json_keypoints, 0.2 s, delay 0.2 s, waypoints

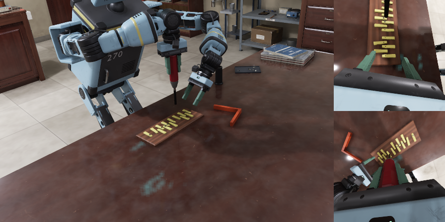R 555 -64 256, -1 0 -100, -35 -94 1, 33. L 539 41 70, -12 -63 -77, -98 19 0, 74. Base. Camera 1437 -889 731, -66 58 -48, 69 72 -8
{"right": {"points": [555.8, -63.3, 376.2, 563.9, -38.8, 256.0, 545.4, -88.9, 256.4]}, "left": {"points": [553.3, 116.9, 161.5, 492.8, 49.9, 69.4, 585.2, 32.1, 69.8]}, "base": [0.0, 0.0, 0.000]}

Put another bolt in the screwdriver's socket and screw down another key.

{"right": {"points": [556.1, -54.2, 387.8, 559.1, -45.4, 267.7, 551.9, -64.3, 267.9]}, "left": {"points": [555.7, 197.4, 184.0, 493.9, 155.3, 81.3, 570.9, 124.1, 81.4]}, "base": [0.0, -0.3, 0.000]}
